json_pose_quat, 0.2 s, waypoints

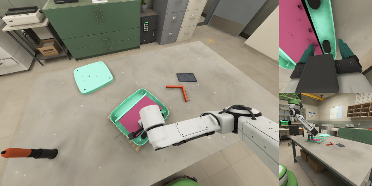R 605 91 808, 0 0 -100, -92 -39 0, 83. Base. Head -20 56. Camera 509 171 1360, 52 -19 -83, -34 -94 0
{"arm": {"position": [0.605, 0.091, 0.808], "rotation": [0.001, -0.834, 0.551, -0.001], "gripper": 0.083}, "base": [0.000, 0.000, 0.000], "head": [-0.347, 0.979]}

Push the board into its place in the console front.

{"arm": {"position": [0.604, 0.091, 0.804], "rotation": [0.005, -0.838, 0.546, -0.001], "gripper": 0.078}, "base": [0.000, -0.001, 0.000], "head": [-0.335, 0.980]}
